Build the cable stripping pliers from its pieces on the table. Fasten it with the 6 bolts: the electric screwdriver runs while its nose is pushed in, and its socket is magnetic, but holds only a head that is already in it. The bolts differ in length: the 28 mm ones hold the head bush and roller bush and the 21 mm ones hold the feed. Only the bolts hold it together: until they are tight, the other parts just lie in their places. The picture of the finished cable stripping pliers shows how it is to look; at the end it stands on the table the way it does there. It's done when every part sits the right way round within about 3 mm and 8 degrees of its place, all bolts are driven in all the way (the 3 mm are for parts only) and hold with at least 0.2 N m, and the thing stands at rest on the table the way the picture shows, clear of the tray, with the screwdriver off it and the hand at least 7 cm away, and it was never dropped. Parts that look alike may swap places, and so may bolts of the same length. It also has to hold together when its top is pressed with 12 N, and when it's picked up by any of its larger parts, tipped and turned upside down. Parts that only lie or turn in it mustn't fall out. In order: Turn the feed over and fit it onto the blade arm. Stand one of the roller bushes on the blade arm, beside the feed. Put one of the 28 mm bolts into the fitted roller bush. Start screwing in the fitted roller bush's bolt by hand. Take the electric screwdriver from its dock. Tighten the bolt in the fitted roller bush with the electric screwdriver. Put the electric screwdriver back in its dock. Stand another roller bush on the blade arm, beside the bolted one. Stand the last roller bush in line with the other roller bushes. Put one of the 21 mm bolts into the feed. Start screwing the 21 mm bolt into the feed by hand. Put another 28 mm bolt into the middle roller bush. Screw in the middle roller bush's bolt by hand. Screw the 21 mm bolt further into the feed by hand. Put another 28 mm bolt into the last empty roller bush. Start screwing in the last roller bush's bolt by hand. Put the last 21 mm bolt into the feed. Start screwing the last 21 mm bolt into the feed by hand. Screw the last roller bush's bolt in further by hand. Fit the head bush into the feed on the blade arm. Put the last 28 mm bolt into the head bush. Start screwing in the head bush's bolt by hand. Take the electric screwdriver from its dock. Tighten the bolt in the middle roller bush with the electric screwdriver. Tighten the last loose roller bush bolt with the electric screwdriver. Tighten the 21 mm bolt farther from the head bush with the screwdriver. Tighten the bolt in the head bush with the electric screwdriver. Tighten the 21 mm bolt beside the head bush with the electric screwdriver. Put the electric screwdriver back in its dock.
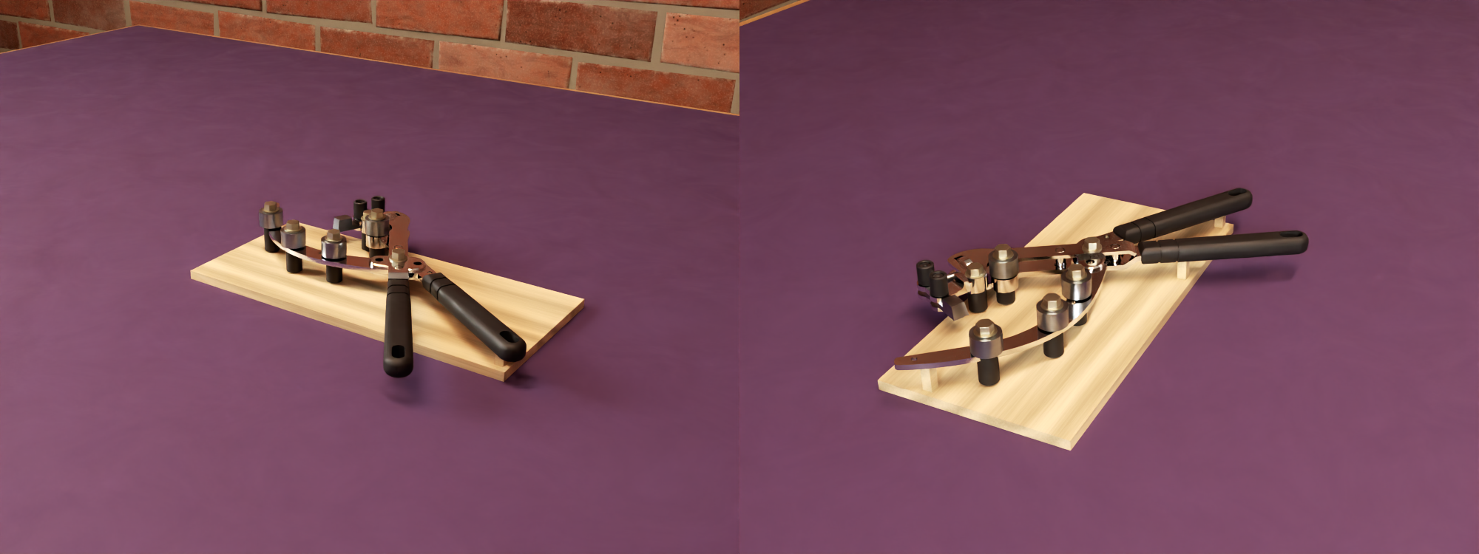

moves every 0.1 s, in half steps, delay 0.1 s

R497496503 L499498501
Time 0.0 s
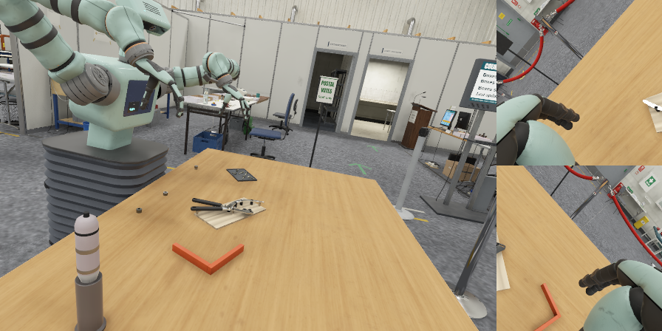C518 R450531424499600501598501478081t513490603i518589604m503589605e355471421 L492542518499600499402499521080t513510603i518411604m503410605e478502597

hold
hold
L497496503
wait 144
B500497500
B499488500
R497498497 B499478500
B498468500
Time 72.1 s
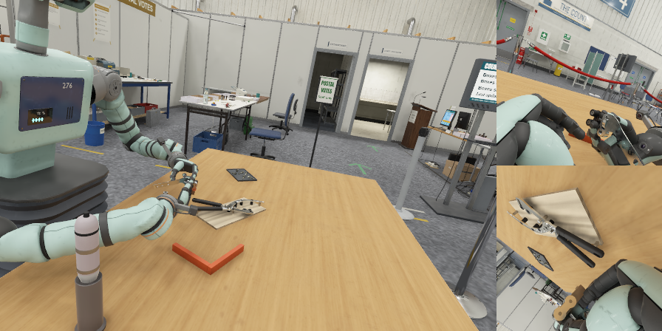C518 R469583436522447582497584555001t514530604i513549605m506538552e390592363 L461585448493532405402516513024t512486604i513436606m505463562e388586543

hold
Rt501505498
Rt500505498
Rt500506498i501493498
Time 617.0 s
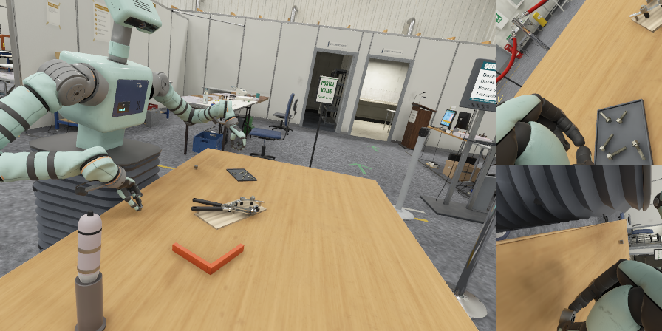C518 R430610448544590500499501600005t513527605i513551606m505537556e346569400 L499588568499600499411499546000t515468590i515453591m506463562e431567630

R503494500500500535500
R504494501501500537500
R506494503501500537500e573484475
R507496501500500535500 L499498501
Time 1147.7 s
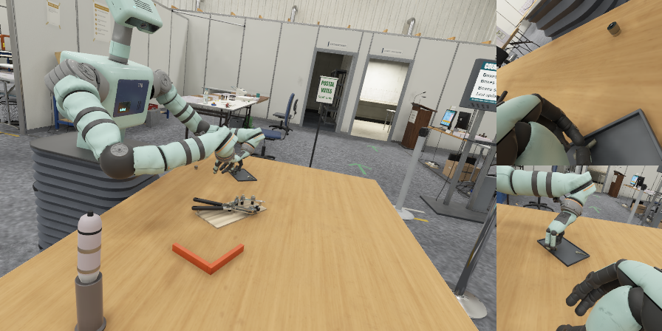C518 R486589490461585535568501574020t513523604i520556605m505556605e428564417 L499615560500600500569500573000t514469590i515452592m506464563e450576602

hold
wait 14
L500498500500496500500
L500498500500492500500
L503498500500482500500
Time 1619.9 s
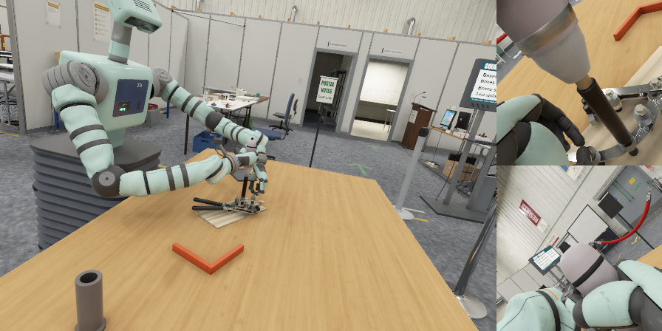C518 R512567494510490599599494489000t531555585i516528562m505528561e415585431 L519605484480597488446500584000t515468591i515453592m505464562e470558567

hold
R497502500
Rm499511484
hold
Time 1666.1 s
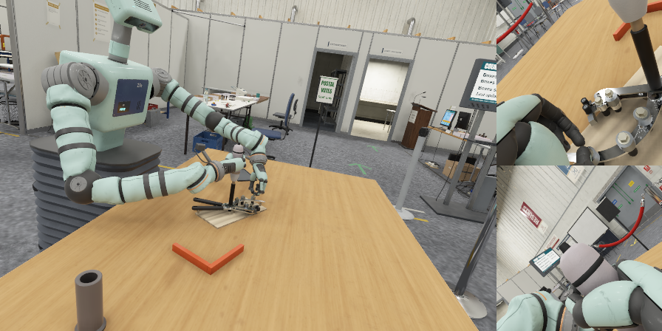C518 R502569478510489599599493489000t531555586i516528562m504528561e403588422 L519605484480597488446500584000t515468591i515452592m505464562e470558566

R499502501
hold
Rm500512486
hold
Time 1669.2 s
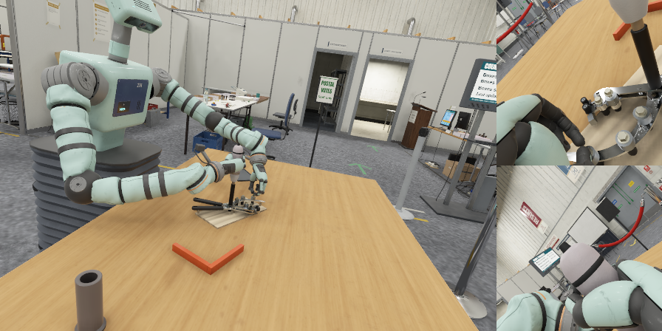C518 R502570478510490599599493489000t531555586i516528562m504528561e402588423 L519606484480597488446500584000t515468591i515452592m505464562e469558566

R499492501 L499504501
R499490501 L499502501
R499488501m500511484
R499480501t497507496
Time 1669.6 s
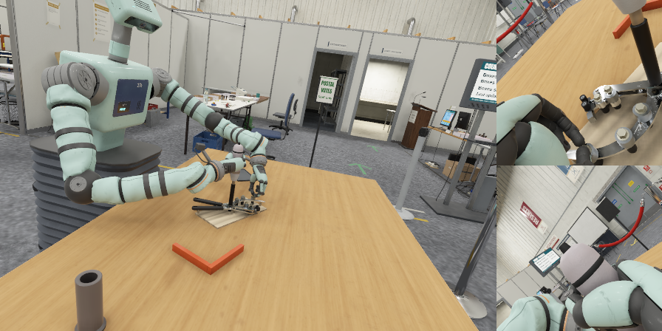C518 R502568478510489599599493489000t531555586i516528562m504528561e403588422 L520607484480597488446500584000t515468590i515453591m505464562e469559566

R499474501 Lt500501500
R499472501
R507472501 L496498499
R523478502 L497494500i500499501
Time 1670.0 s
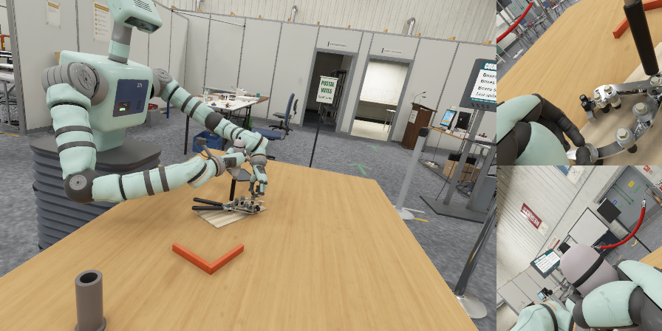C518 R503563478510488599599493489000t530555586i516528562m504527561e405585420 L520607484480597488446500584000t514469590i515453591m505464562e469559566

R538486503 L497490500t501500501
R550490505m501512485 L497490503
R546490507 L497492503t500499500
R530492506i502508481
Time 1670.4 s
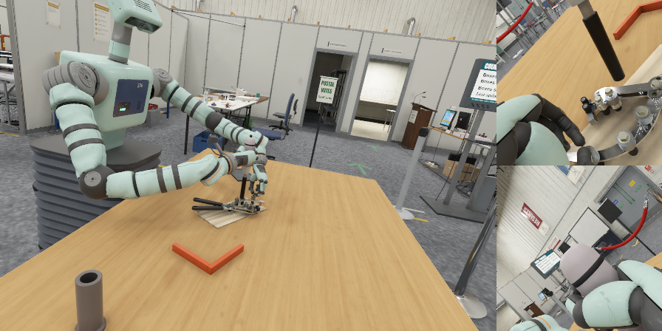C518 R512561478510488599599493489000t530555586i516528562m505527561e412583423 L520606484480597488446500584000t515469591i516452592m505464562e469558566

R516494504
hold
hold
Rt498507495
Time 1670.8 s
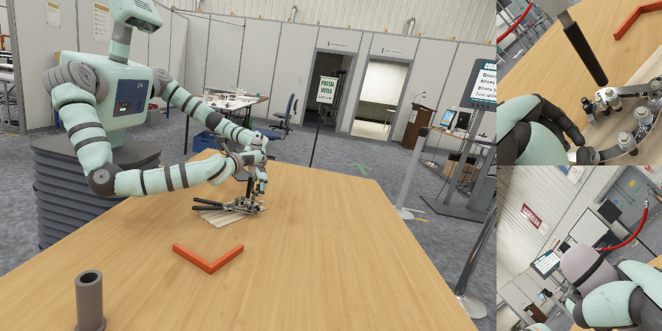C518 R515561479510488599599493489000t530555586i516528562m505527561e416582425 L520606483480597488446500584000t515468590i516452592m505464562e469558566

hold
Rm500512485
hold
hold
Rt498507496
hold
R499496501
hold
hold
hold
Rm499512485
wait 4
Rm500512486
hold
hold
hold
Rm501512485
hold
hold
hold
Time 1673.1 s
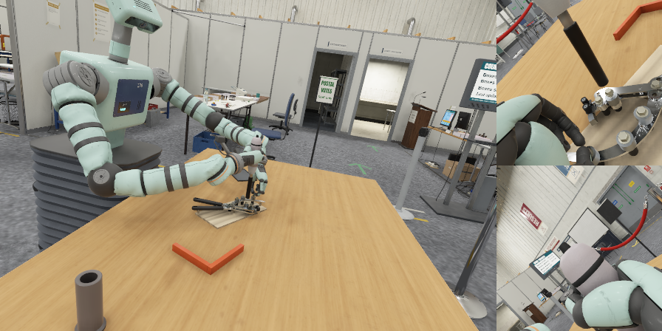C518 R515561479510488599599493489000t531555586i516528562m504528561e416582425 L520606483480597488446500584000t515468590i516452592m505464562e469558566

hold
hold
Rt497508495
hold
hold
Rm500512485
Ri501508481
Rt498508495
hold
hold
hold
hold
hold
Rm499512485
hold
hold
hold
hold
hold
Rm501512485
Ri502508481
hold
hold
hold
hold
hold
hold
Rt497508495
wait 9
Rm499512485
hold
hold
hold
hold
Rm500512485
hold
Rm501512485
hold
hold
hold
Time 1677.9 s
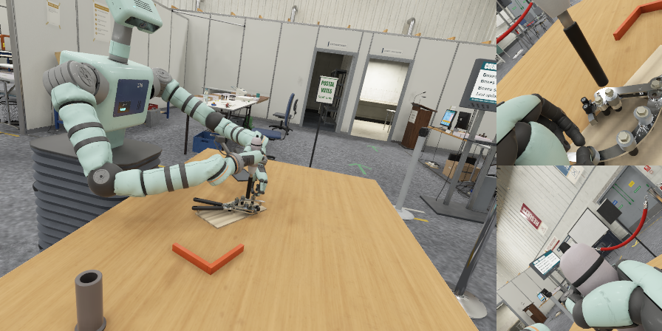C518 R515561479510488599599493489000t531555586i516528562m505528561e416582425 L520606483480597488446500584000t515468590i516452592m505464562e469558566

hold
Rt498509494
hold
hold
hold
hold
hold
Ri501508481
Rt498508495
hold
hold
hold
Rm499512485
hold
Rt497508495
hold
hold
hold
Rm501512485
hold
hold
hold
Ri502508481
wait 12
R496498502
R496500502
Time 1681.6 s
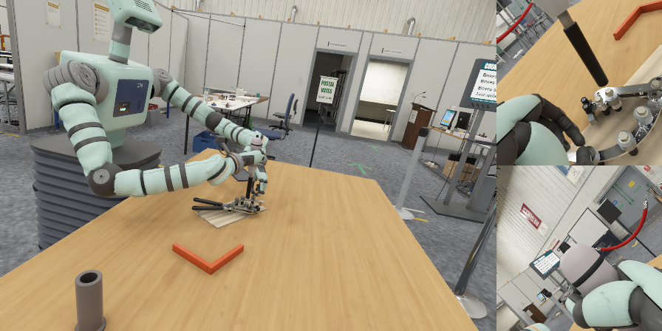C518 R515561479510488599599493489000t531555586i516528562m505528561e416582425 L520606483480597488446500584000t515468590i516452592m505464562e469558566

R497504500m500512485
R499508501
R497508503
R497504503
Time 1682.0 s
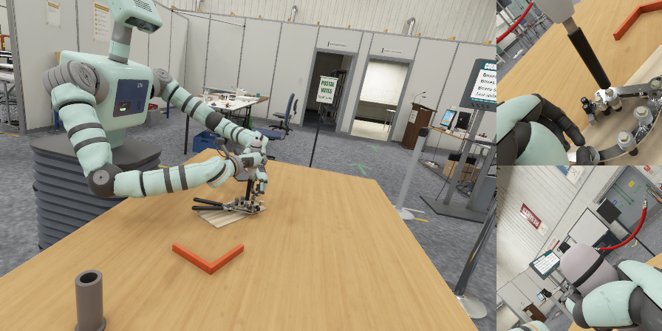C518 R515563479510488599599493489000t531555586i516528562m505528561e415583426 L520606483480597488446500584000t515468590i516452592m505464562e469558566

R497502503
R499500501
R499500501
R496500502
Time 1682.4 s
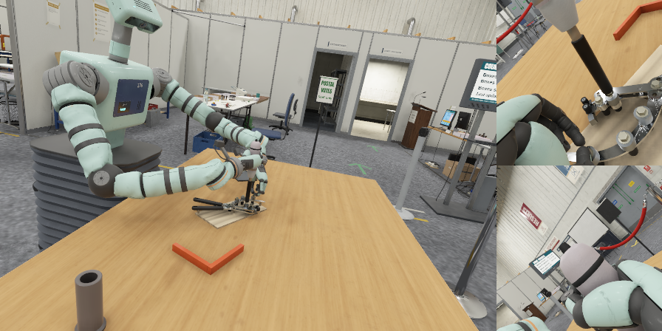C518 R515565479510488599599493489000t531555586i516528562m505528561e415583427 L520606483480597488446500584000t515468590i516452592m505464562e469558566

R496502502
Rm499511485
R500504500
hold
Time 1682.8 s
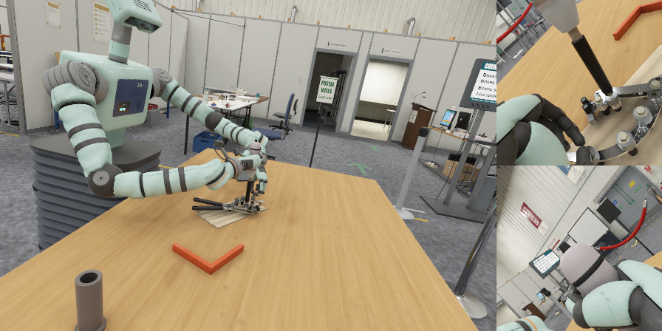C518 R515565479510489599599493489000t531555586i516528562m504528561e415583427 L519606484480597488446500584000t515468590i516452592m505464562e469558566

R497504500
hold
R499502501
Rm500511485
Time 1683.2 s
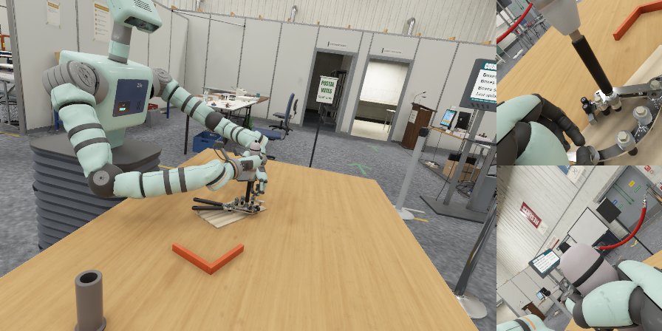C518 R515566479510489599599493489000t531555586i516528562m504528561e415583427 L519605484480597488446500584000t515468590i516452592m505464562e469558566

hold
hold
hold
hold
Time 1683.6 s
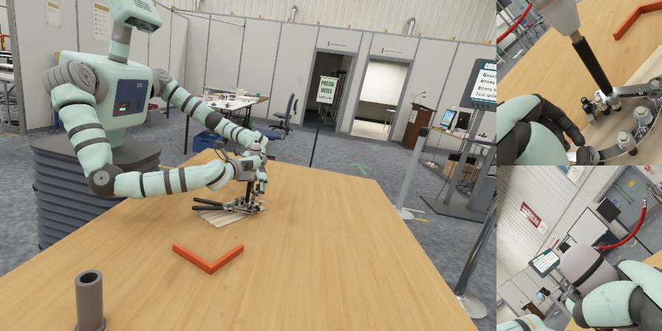C518 R515566479510489599599493489000t531555586i516528562m504528561e415583427 L519606484480597488446500584000t515468590i516452592m505464562e469558566

hold
Rm501511485
hold
hold
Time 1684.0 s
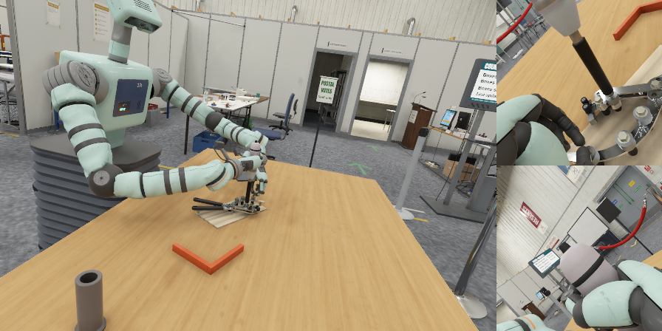C518 R515566479510489599599493489000t531555586i516528562m505528561e415583427 L520606484480597488446500584000t515468590i516452592m505464562e469558566

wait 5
Rm500511485
Rt498507495
hold
Rm499511485
hold
hold
hold
hold
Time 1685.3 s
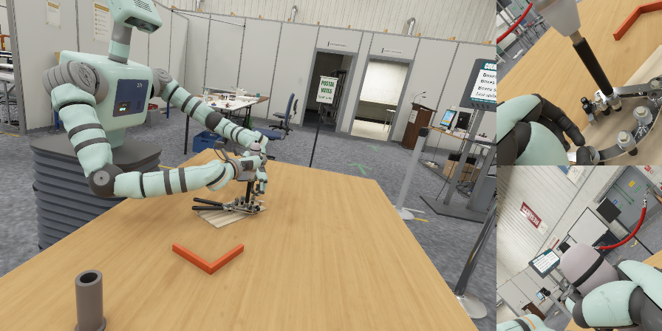C518 R515566479510489599599493489000t531555585i516528562m505528561e415583427 L520605484480597488446500584000t515468590i516452592m505464562e469558566

hold
hold
hold
Rm500511485
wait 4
Rm501511485
hold
hold
hold
Ri501508481
hold
Rm500511485
hold
Rt497508496
hold
Rm499511485
hold
R497498500
R497492500
R497486500
R499480501
R497478503
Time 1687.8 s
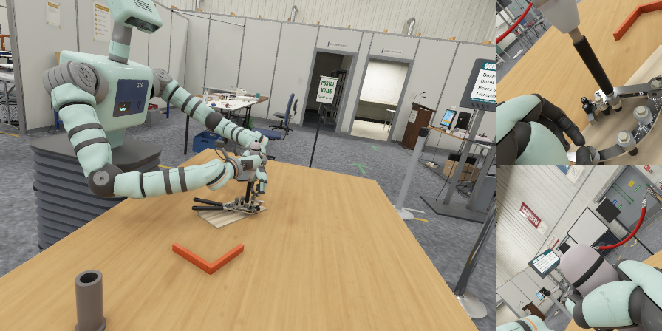C518 R515564479510489599599493489000t530555586i516528562m504528561e415583426 L520606483480597488446500584000t515468590i516452592m505464562e470558566

R496484502m501511485
R497490500
R497492500t498508494
hold
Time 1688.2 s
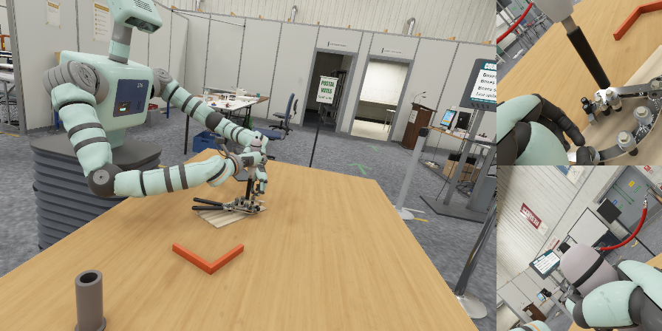C518 R515562479510488599599493489000t530555586i516528562m505528561e415582425 L520605484480597488446500584000t515468590i516452592m505464562e469558566

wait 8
Ri502508482
hold
hold
hold
hold
hold
hold
Rm500511485
hold
hold
hold
hold
hold
hold
hold
Ri502508481
hold
hold
Rm499511485
hold
hold
hold
hold
hold
Rm500512485
hold
Rm501512485
hold
hold
Ri501508481
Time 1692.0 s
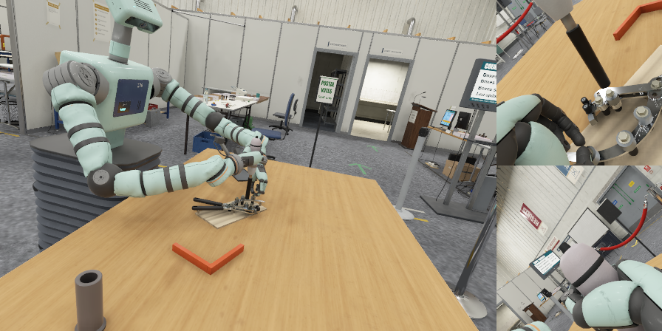C518 R515562479510488599599493489000t531555585i516528562m504528561e415582425 L520606483480597488446500584000t515468590i516452592m505464562e469558566

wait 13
Rm500512485
hold
hold
hold
hold
hold
hold
hold
hold
Ri502508482
hold
Rm499512485
hold
hold
Rt497507496
hold
Rm500512485
hold
Rm501512485
hold
hold
R499498501
R499500501
R497504503
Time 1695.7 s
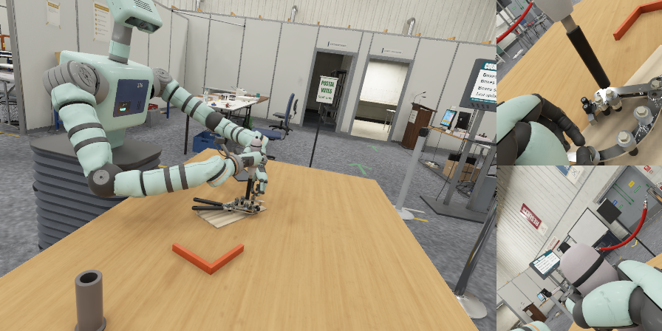C518 R515562479510488599599493489000t531555586i516528562m505528561e415582426 L520606483480597488446500584000t515468590i516452592m505464562e469558566

R496506504
R497504503
R497502500
R497500500
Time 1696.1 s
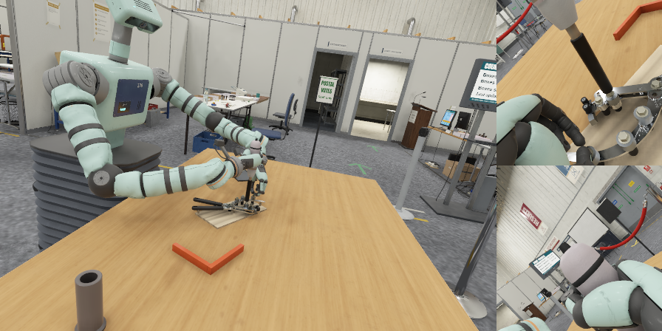C518 R515564479510488599599493489000t531555586i516528562m505528561e415583427 L520606483480597488446500584000t515468590i516452592m505464562e469558566

R499500501
hold
R496498502
R496498502
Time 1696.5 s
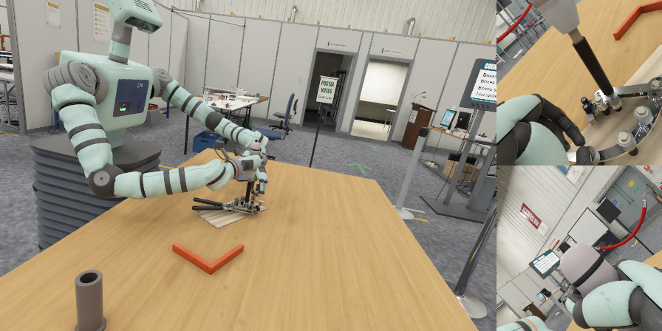C518 R515565479510488599599493489000t531555586i516528562m505528561e415584427 L520606483480597488446500584000t515468590i516452592m505464562e469558566

R499498501
R499500501
R499502501
R499504501t498508495i501508481
